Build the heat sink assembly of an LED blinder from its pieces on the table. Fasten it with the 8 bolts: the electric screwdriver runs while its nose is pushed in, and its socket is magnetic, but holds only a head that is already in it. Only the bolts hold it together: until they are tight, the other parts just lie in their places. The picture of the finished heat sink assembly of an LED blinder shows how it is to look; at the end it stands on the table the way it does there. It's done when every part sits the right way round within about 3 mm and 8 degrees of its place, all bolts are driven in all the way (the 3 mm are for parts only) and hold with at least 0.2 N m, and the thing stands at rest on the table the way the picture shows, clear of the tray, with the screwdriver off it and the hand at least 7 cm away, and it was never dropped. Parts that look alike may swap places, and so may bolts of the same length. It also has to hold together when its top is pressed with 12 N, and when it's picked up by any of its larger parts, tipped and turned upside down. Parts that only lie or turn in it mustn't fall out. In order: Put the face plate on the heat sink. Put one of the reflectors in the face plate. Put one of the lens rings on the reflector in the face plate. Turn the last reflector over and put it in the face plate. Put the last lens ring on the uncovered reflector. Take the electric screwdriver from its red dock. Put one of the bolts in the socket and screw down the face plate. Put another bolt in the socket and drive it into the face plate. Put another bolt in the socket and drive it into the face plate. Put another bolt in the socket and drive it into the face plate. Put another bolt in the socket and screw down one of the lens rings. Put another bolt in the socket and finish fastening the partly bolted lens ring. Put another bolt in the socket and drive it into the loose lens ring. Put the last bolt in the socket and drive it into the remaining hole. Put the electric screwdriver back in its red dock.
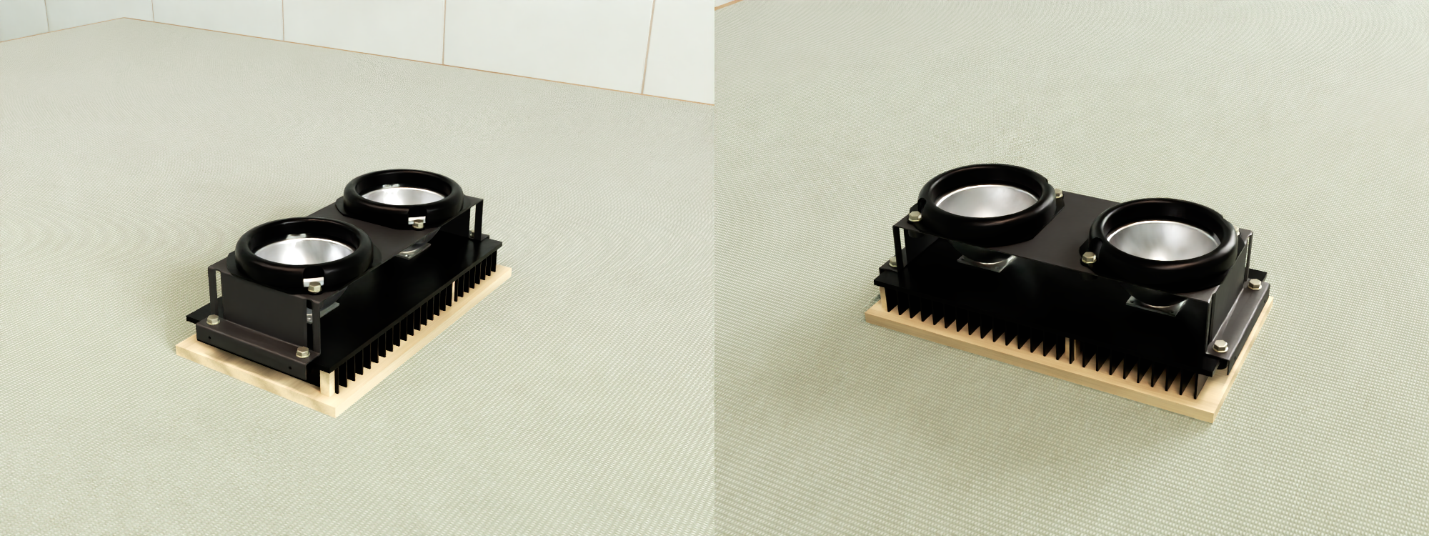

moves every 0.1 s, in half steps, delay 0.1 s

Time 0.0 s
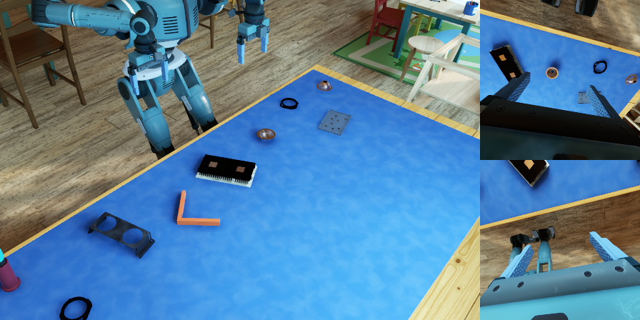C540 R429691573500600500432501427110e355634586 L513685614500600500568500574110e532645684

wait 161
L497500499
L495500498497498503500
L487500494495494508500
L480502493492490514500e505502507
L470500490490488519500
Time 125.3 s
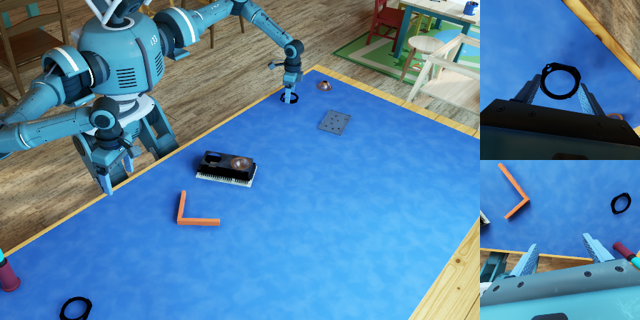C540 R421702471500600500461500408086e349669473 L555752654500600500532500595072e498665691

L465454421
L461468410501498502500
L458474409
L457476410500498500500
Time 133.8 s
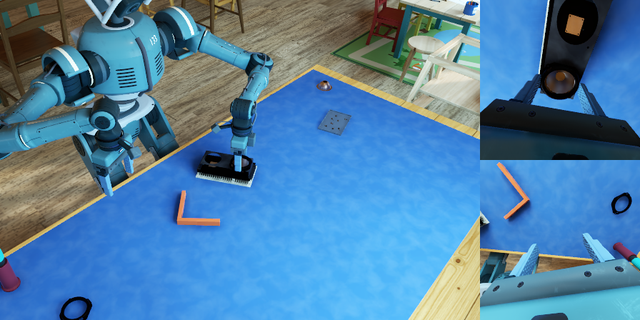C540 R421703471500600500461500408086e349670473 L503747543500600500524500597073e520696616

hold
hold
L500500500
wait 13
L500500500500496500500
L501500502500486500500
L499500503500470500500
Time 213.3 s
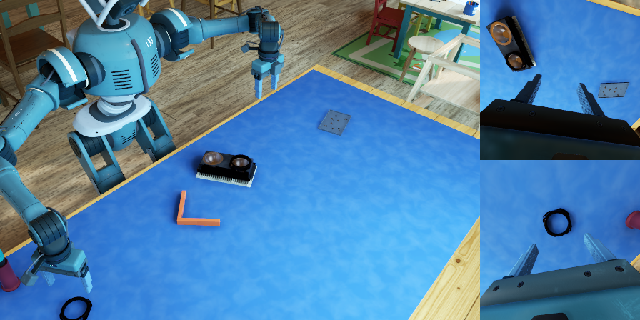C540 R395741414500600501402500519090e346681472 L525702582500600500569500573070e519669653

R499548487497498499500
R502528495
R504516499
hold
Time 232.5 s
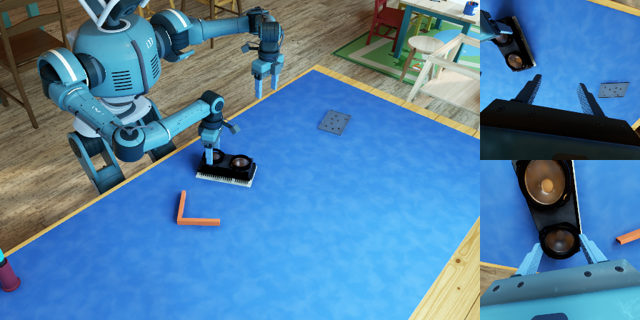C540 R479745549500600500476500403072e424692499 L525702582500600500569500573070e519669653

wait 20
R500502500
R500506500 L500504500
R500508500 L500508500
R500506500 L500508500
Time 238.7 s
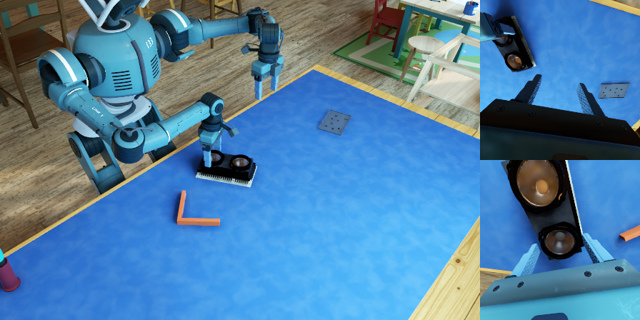C540 R479747549500600500464500407084e424693499 L525703582500600500569500573070e519670653

R500498500500552500500
R500498500500552500500
R500498500500550500500
R498500501500542500500
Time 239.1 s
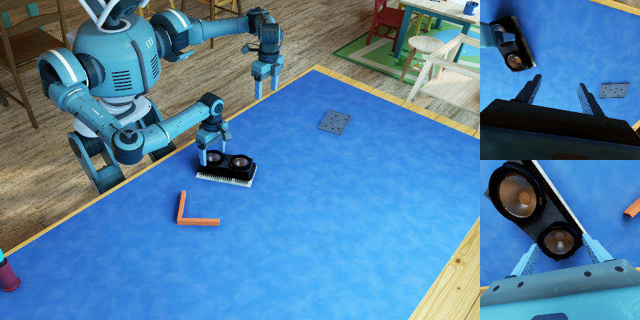C540 R479746549500600500436500423084e424694499 L525703582500600500569500573070e519670653

R498500501500530500500
R500500500500516500500
hold
hold
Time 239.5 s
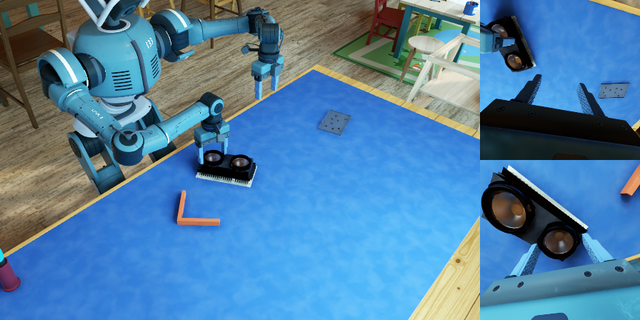C540 R479746549500600500417500444084e423695499 L525703582500600500569500573070e519670653

hold
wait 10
R500500500500500500490
hold
hold
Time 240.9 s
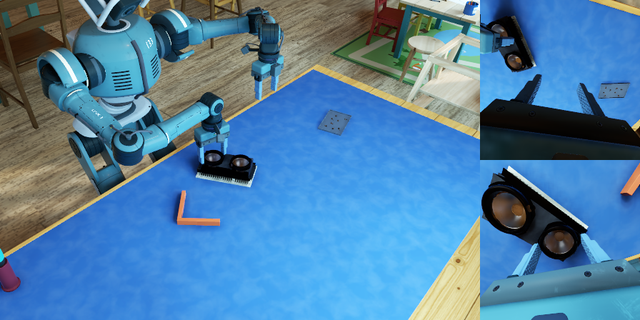C540 R479746549500600500417500444079e423695499 L525703582500600500569500573070e519670653

hold
R500500500500500500510
hold
hold
hold
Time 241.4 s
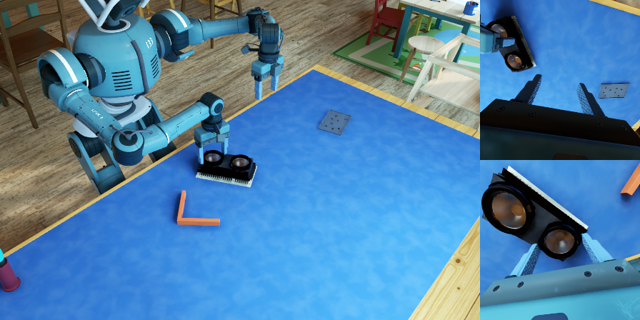C540 R479746549500600500417500444084e423695499 L525703582500600500569500573070e519670653

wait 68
R498496501
R498490501
R500476500
R501460497e503488497
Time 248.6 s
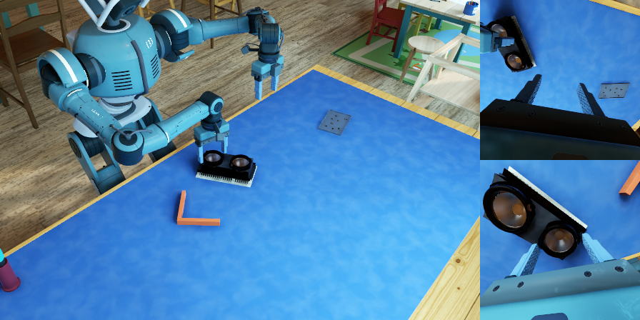C540 R479745549500600500417500444084e423695499 L525703582500600500569500573070e519670653

R483446483500504500500
R457440465500512500478
R438442449500518500500e453460439
R432450440500520500500e442444432
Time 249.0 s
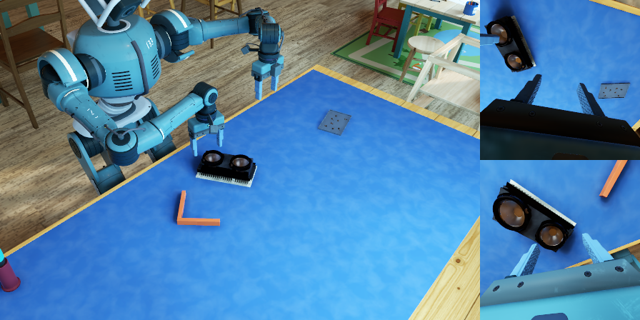C540 R473733544500600500414501448079e421691494 L525703582500600499569500573070e519670653

R431456437500520500500
R430460435501520502500e428464440
R429462433501522502500e421454445
R427462432499522503500
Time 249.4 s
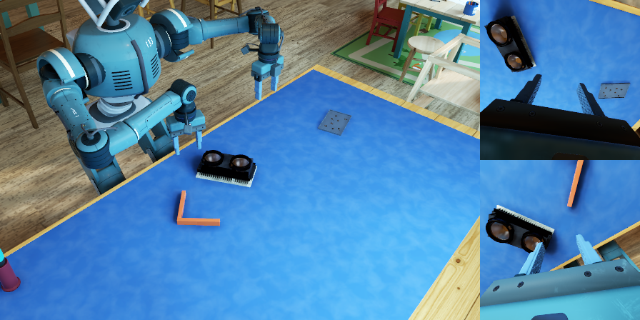C540 R458724531501600500408501461062e407682481 L525704582500600500569500573070e519670653

R425464433499522503500
R425472434501522502500
R427472434500522500500
R427474432500520500500
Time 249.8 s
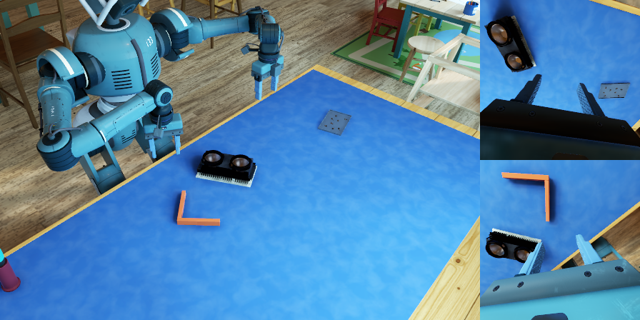C540 R443717517501600500403501477062e388676472 L525703582500600500569500573070e519669654

R425474433501520502500
R425474434499522503500
R426474436499522503500
R425474434500522500500
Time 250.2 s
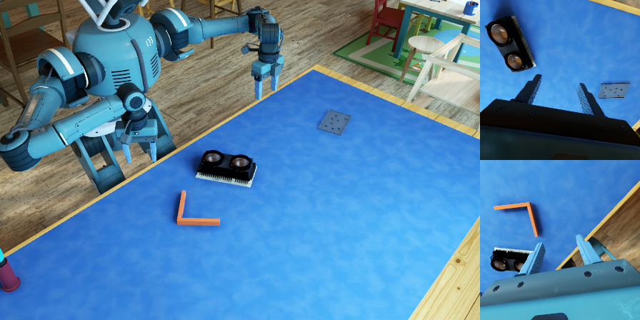C540 R427711503501600500400501492062e366673468 L525703582500600499569500573070e519669654

R425474433500522500500
R423476433501522502500
R424478435499522503500
R424480435498522501500
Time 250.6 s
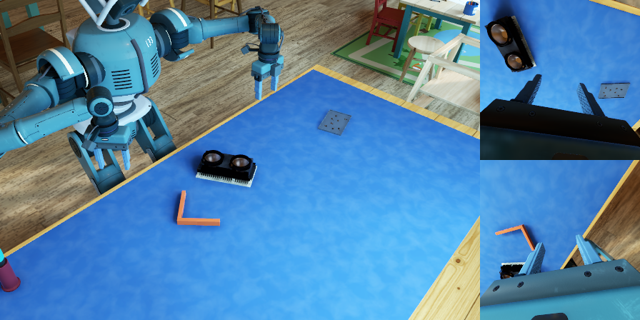C540 R411706489501600501400501508062e343671472 L525703582500600499569500573070e519669654

R424480435500522500500
R424482435500522500500
R424482435501522502500
R423480433499522503500
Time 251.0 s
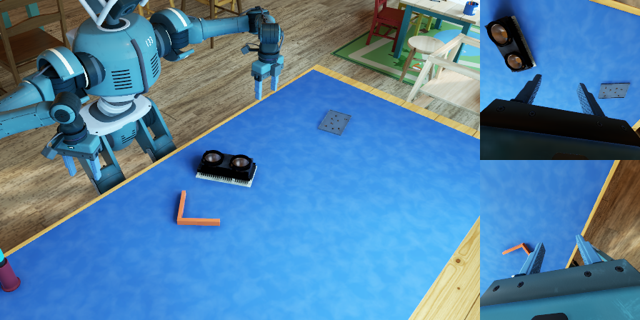C540 R395702476501600500403501524062e325669480 L525703582500600499569500573070e519669654

R423482433498522501500
R425484434498522501500e461502532
R425484433500522500500
R427484432500522500500
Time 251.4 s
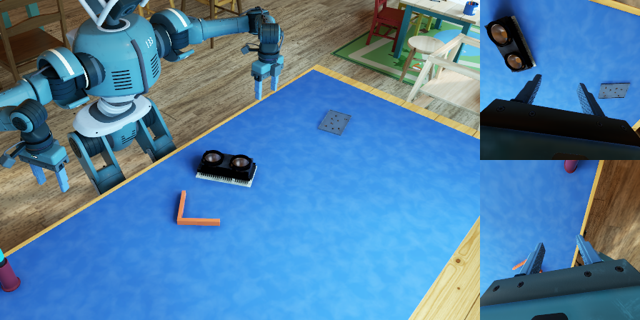C540 R379698462500600500408500539062e314668488 L524703582500600500569500573070e519669654

R425486433498522501500
R424488435499522503500
R425492434498522501500
R427496432500522500500
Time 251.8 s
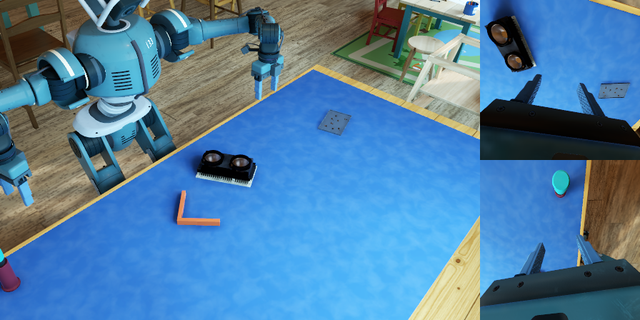C540 R363695448500600500415500553062e310668493 L525703582500600499569500573070e519670653

R429500433500522500500
R431506437499520503500
R447518452499514503500e501506497
R469530469498510501500
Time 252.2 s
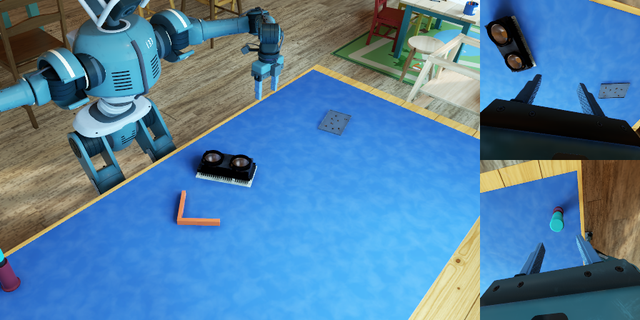C540 R348696435500600500424500565062e309668493 L525703582500600500569500573070e519670653

R487530483
R495520493
R500512500
hold
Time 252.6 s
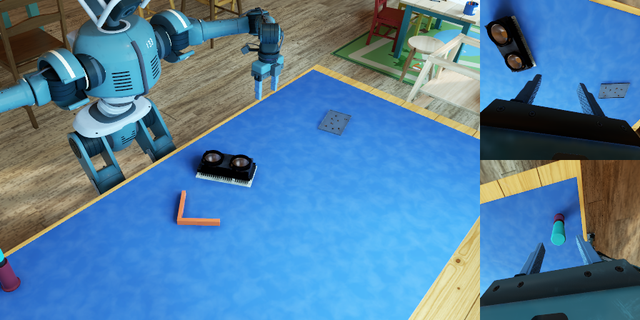C540 R345701432500600500426501568062e309668494 L525703582500600500569500573070e519670653

hold
hold
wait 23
R500504500
R502512499
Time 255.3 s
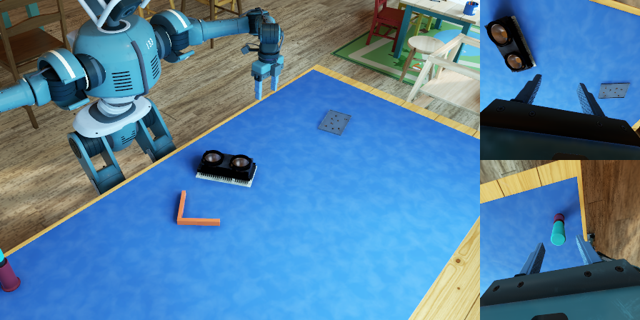C540 R345702432500600499426501568062e309668494 L525703582500600500569500573070e519670653

R502524499
R502534499
R502540499
R504542500
